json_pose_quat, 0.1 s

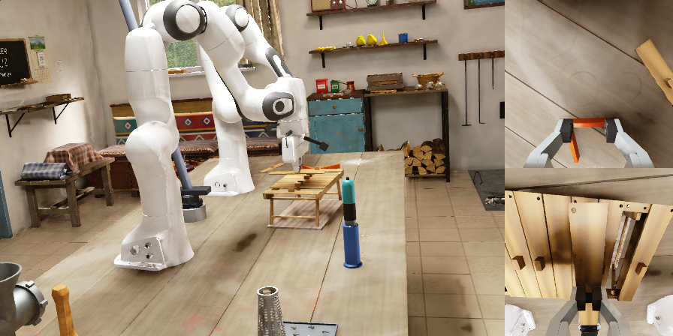R 385 -24 172, 0 -1 -100, -7 -100 1, 7. L 224 619 121, -10 -28 -96, -50 84 -19, 36. Camera 720 -1784 579, -26 94 -22, 97 24 -9
{"right": {"position": [0.385, -0.024, 0.172], "rotation": [0.006, 0.999, -0.036, 0.002], "gripper": 0.007}, "left": {"position": [0.224, 0.619, 0.121], "rotation": [0.086, 0.250, -0.957, 0.122], "gripper": 0.036}}

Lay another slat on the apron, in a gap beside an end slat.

{"right": {"position": [0.392, 0.030, 0.170], "rotation": [0.001, 0.999, -0.045, 0.001], "gripper": 0.000}, "left": {"position": [0.195, 0.650, 0.113], "rotation": [0.105, 0.350, -0.924, 0.113]}}
